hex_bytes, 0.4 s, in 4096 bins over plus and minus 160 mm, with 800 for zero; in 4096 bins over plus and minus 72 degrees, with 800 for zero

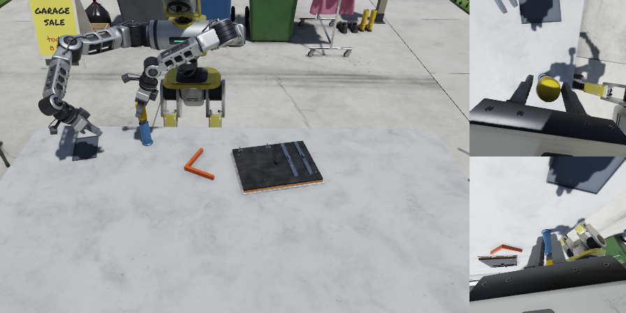R -534 842 1099, 45 82 36, -63 0 78, 14. L -378 808 1197, -37 93 4, 10 0 99, 56. Base. Camera 978, 0 66 75, 100 0 0

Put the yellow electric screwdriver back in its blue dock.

800800800800800800DEE80E8024C78008008007D3800800800
